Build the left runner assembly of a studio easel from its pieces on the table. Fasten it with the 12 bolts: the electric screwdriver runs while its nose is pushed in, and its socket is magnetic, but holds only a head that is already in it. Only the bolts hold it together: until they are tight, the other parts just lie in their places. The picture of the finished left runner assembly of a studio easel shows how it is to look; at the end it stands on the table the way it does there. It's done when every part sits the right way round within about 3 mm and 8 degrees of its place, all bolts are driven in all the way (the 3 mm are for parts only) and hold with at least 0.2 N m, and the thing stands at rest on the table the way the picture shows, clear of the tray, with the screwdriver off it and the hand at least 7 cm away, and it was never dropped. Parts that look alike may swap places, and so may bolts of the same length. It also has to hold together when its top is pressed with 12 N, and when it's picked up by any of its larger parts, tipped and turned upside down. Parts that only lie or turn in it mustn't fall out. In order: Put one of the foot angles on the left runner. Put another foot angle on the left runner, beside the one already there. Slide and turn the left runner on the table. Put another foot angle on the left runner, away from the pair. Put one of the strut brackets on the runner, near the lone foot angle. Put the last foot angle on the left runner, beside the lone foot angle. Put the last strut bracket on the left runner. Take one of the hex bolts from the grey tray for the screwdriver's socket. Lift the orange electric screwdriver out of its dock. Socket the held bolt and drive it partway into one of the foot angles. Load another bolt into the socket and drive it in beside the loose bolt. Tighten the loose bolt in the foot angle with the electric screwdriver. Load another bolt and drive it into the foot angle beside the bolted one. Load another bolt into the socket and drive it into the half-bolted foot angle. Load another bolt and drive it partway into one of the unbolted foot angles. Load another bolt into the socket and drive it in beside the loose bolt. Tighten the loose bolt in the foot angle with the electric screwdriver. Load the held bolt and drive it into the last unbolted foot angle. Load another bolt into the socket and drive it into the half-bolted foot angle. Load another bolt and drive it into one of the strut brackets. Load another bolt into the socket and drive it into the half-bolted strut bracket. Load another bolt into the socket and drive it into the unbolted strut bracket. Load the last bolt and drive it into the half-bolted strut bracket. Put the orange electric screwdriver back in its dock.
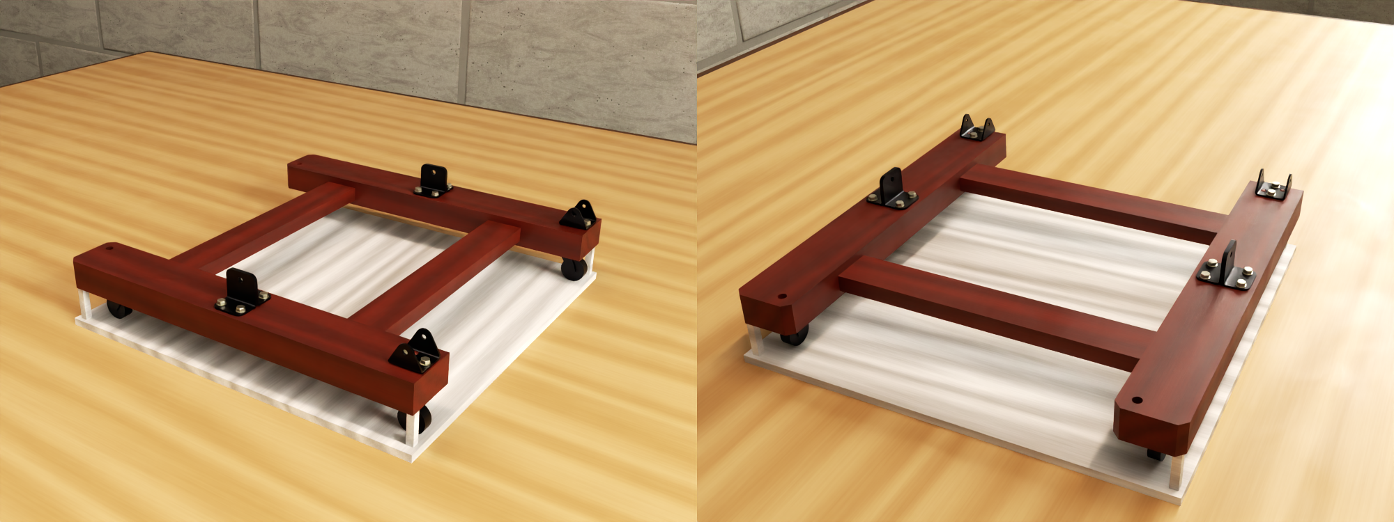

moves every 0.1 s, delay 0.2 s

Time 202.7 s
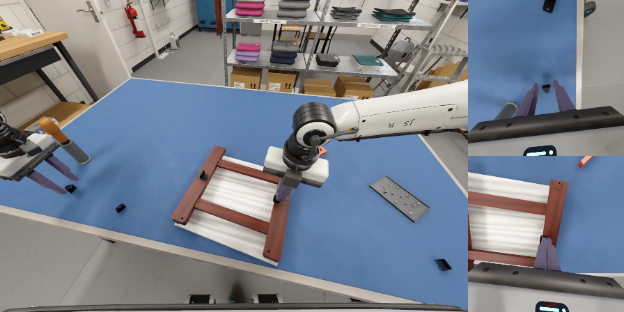C549 R533613309500600502594501466000e602521290 L361622325500600500486500401040e367532253

R500501500
hold
hold
hold
hold
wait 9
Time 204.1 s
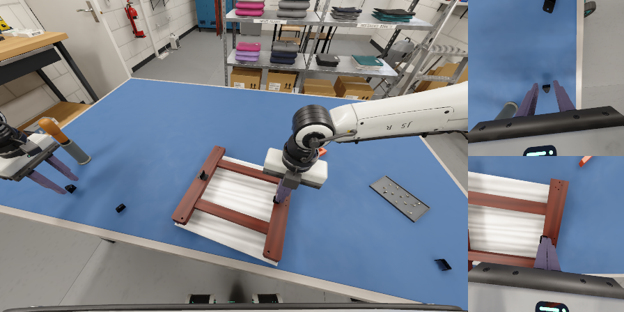C549 R533614309500600502594501466000e602522290 L361622325500600500486500401040e367532253

hold
hold
hold
hold
hold
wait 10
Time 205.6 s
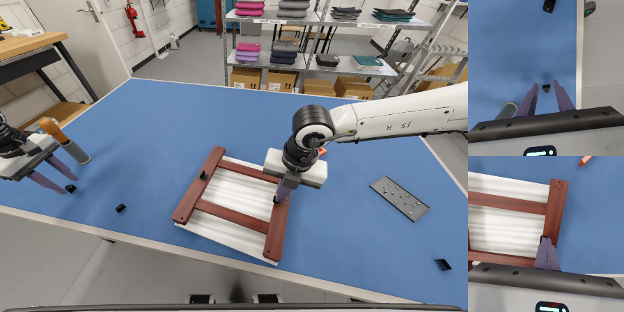C549 R533614309500600502594501466000e602522290 L361622325500600500486500401040e367532253

hold
hold
hold
hold
hold
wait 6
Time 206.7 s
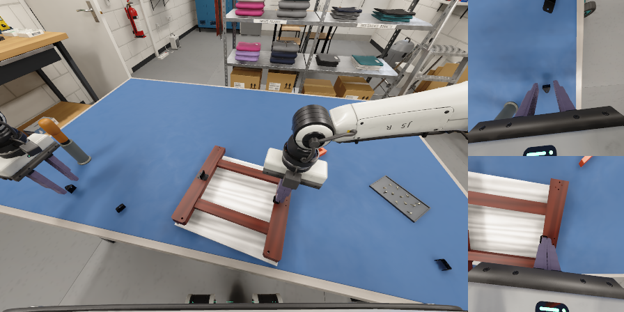C549 R533614309500600502594501466000e602522290 L361622325500600500486500401040e367532253

hold
hold
hold
hold
hold
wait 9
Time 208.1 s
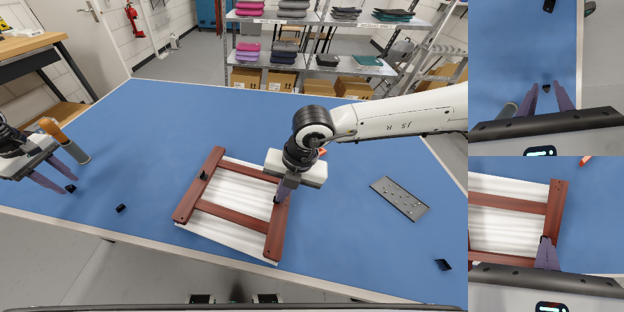C549 R533614309500600502594501466000e602522290 L361622325500600500486501401040e367532253

hold
hold
hold
hold
hold
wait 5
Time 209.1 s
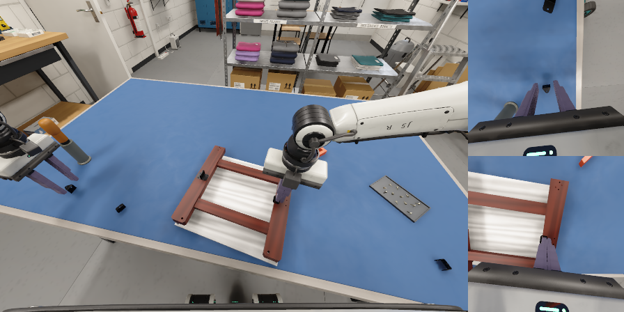C549 R533614309500600502594501466000e602522290 L361622325500600500486500401040e367532253

hold
hold
hold
hold
hold
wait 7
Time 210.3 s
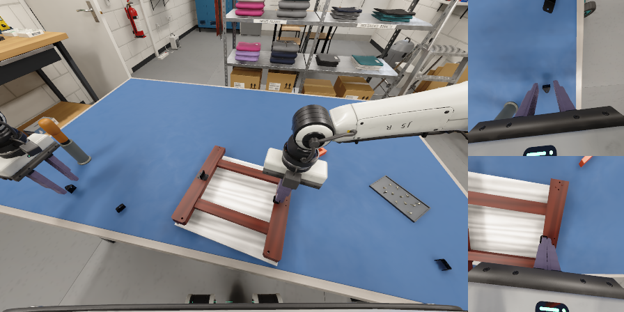C549 R533614309500600502594501466000e602522290 L361622325500600500486500401040e367532253

hold
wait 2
L500501500
L500504500
L500508501
L500512501e501508502
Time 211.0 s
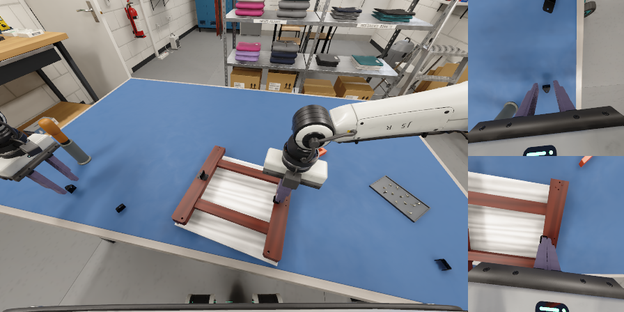C549 R533614309500600502594501466000e602522290 L361622325500600501486501401040e367532253

Re500499500 L499515500
L499512500e501506502
Re499498501 L500507501
L500504499e500504500
Re499497501
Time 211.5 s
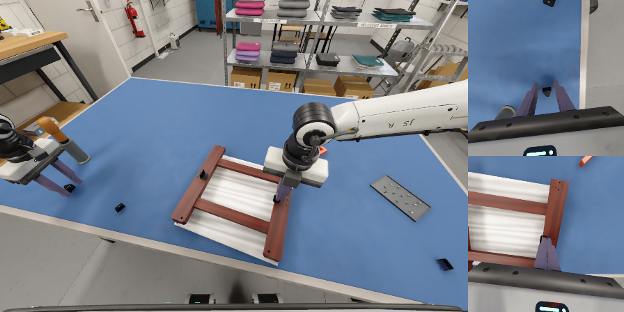C549 R533612309500600502594501466000e602520290 L361627325500600500486500401040e368532255

Le499504498
Re499498501 L501499501500500500460
Le499504499
hold
hold
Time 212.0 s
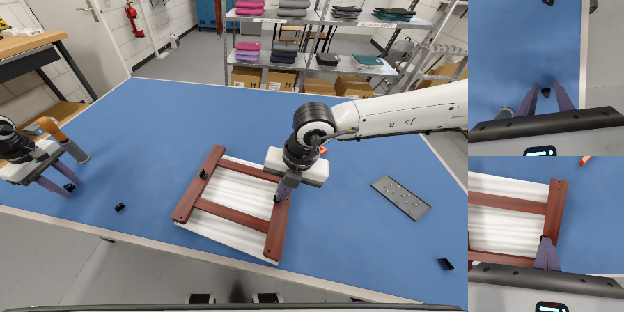C549 R533613309500600502594501466000e602521290 L361628325500600500486500401040e368533255

hold
R500500500
hold
hold
hold
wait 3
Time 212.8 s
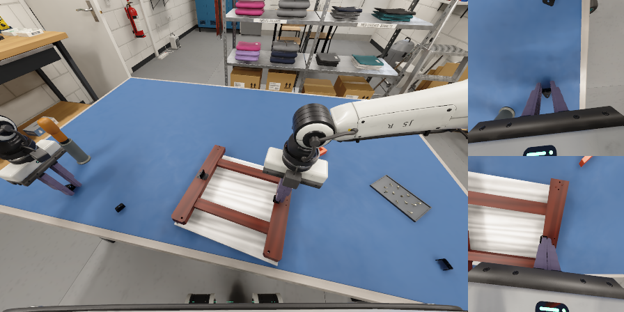C549 R533614309500600502594501466000e602521290 L361628325500600500486500401023e368534255

hold
hold
hold
hold
hold
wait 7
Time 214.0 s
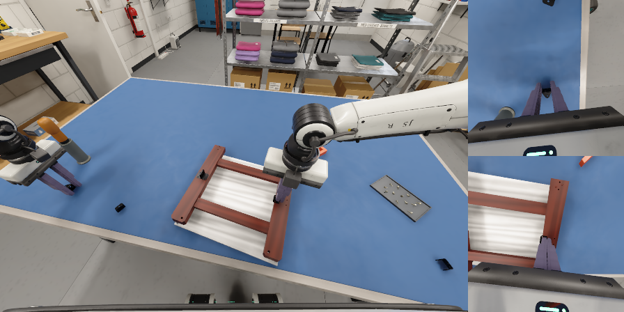C549 R533614309500600502594501466000e602521290 L361628325500600500486500401023e368534255

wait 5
R500500500500500500514
R500500500500500500512
hold
hold
hold
hold
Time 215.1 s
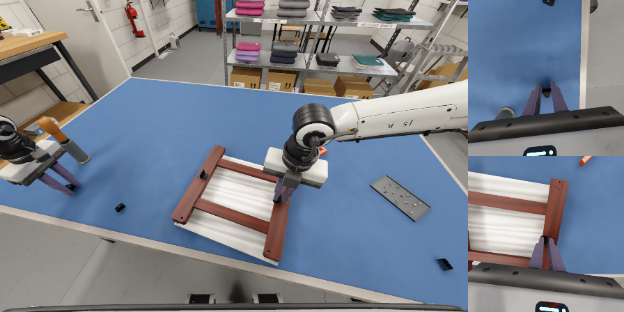C549 R533614309500600502594501466012e602521290 L361628325500600500486500401023e368534255

R500499500 L500499500
R500496500 L500496500
R500491500 L501492500500501500500
R499486501500500501500 L506488500500504499500
R495481502500499503500 L512486501500509498500
R487479505500497506500 L521486501501515496500
R478478510500495511523 L529488501501521494500
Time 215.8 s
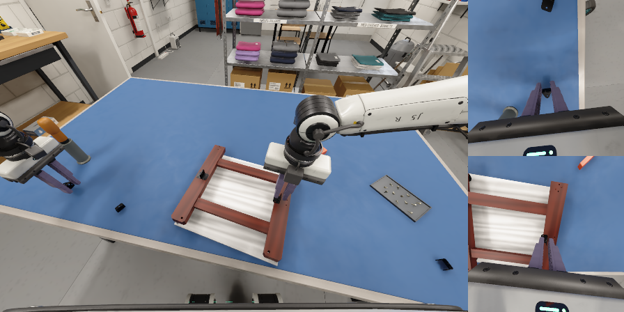C549 R533609309498600502594502466012e603519289 L363624325501600500481500402023e367533254

R467479515501493517500 L536491501502526493500
R459481518502491521500e505509499 L541492502503529492500
R455482521503490524500 L541493501503529492500
R453482522504489525500 L541492501504529492500
R453483522504490525500 L542493501505530492500
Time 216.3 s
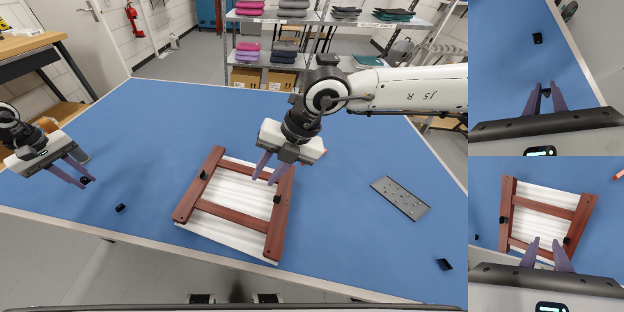C549 R516598316470595502593529479035e605521288 L381619326513599501440509420023e367533253

R454485520505491524500 L543493502506530491500
R458489517505493520500 L542493502507529491500
R465495513504495516500 L542492501509528492500
R474501508503497510500 L542492500510528492500e502498505
R483504504502498506500 L542492500510528492500
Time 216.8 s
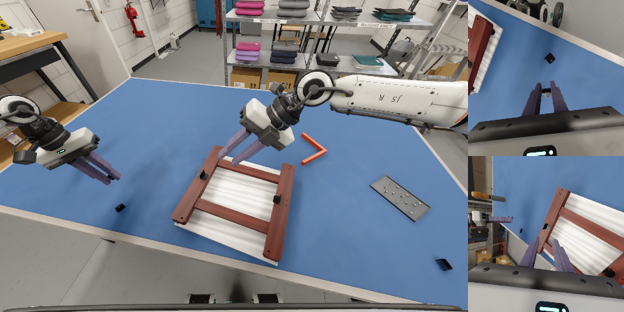C549 R492590327434575500575566497035e603533291 L404615327528596500410527466023e368533255

R490505501 L542491501510528491500
R495505500 L541492501511528491500
L541492501512528492500
L541492501514527492500
L541492501514526492500
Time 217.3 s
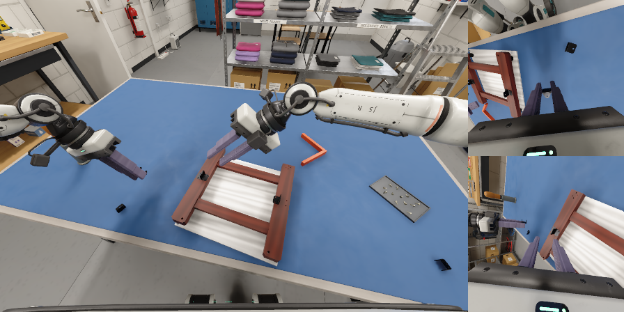C549 R485592328429570500570571500035e599539293 L428611327543590500412541523023e369534259

L541492501515526492500
L541491501516526491500e506502511
L541491501516525491500
L541491501517524492500
L542492501518524492500
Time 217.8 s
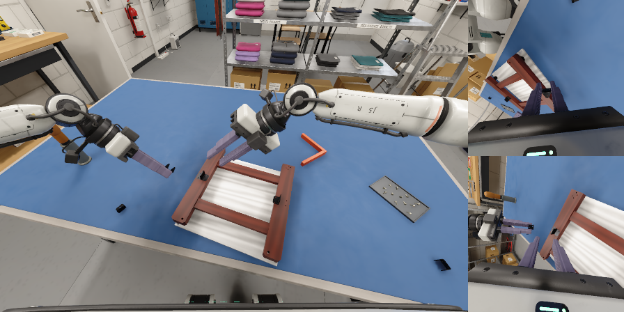C549 R485593328429570500570571500035e599539293 L450607327556583500443539572023e372536265

L542492502519523492500
L539492502519522492500
L534492502517519493500
L527493501514514494500e507503510
Re500499500 L519495500509510496500
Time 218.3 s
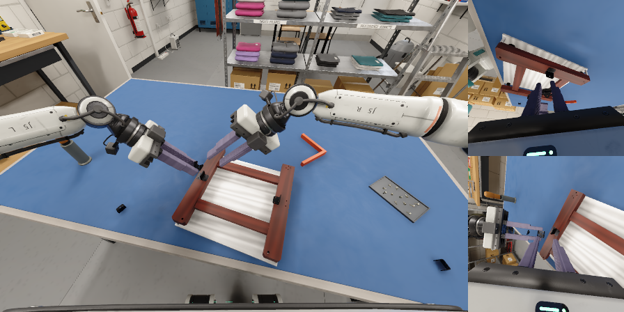C549 R485593328429570500570571500035e599539293 L472602328567574500485514598023e377540272

L511497500505506498500e503502504
Re500497500
Le499504499
Re500497500
L500501500500500500500
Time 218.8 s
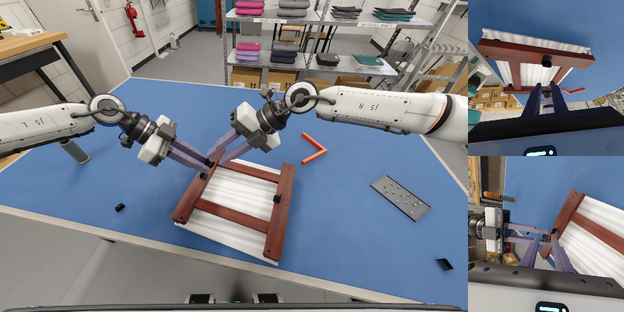C549 R485591328429570500570571500035e599538293 L480599328571571500499502600023e380540275

L500499501
hold
R500500500
hold
hold
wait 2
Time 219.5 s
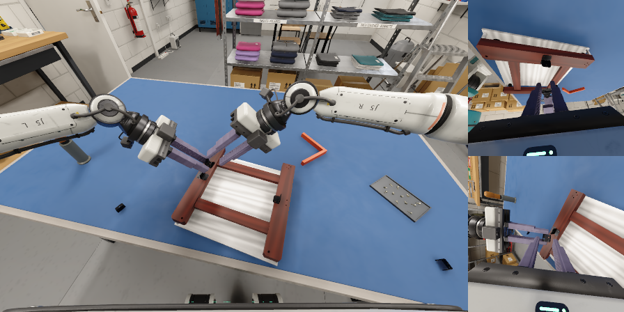C549 R486591328429570500570571500035e599538293 L479599328571571500499502600023e380539275

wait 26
R499501500
R498503500
R496505500
R493507500
R492508500
R494507500
R496505500
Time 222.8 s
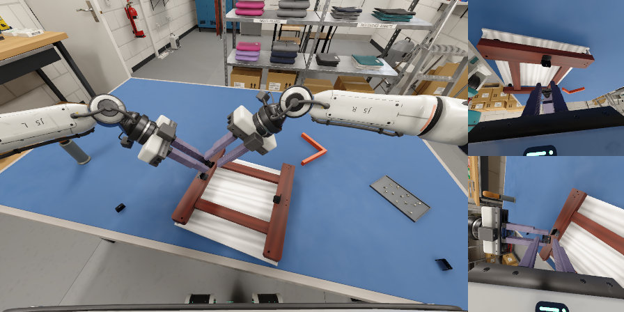C549 R483594328429570500570571500035e598538294 L479599328571571500499502600023e380539275

R497503500
hold
R499501500
R500500500500500500465
R500500500
